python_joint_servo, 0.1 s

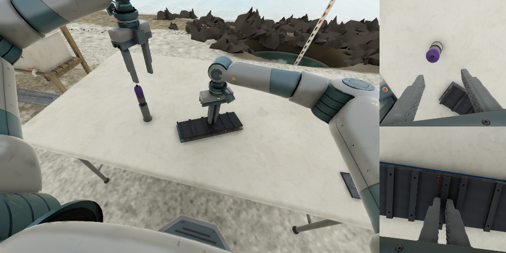R joints 85 11 -91 87 -95 88 -133, 614 30 809, 0 -1 -100, -48 88 0, 11. L joints 106 52 -88 100 102 -102 -59, 592 326 1018, 0 -1 -100, 95 -32 0, 69. Torso joints 607. Base. Head 14 50. Camera 131 20 1327, 62 16 -77, 24 -97 0
right.servo_j([1.485, 0.189, -1.585, 1.512, -1.661, 1.535, -2.317])
right.gripper.move(0.011)
left.servo_j([1.842, 0.900, -1.535, 1.740, 1.785, -1.777, -1.031])
left.gripper.move(0.069)
torso.move(0.607)
base.move(0.000, 0.000, 0.000)
head.move(0.245, 0.873)

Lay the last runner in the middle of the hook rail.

right.servo_j([1.482, 0.190, -1.586, 1.511, -1.662, 1.533, -2.319])
right.gripper.move(0.000)
left.servo_j([1.846, 0.951, -1.546, 1.731, 1.772, -1.789, -0.849])
left.gripper.move(0.071)
head.move(0.242, 0.874)
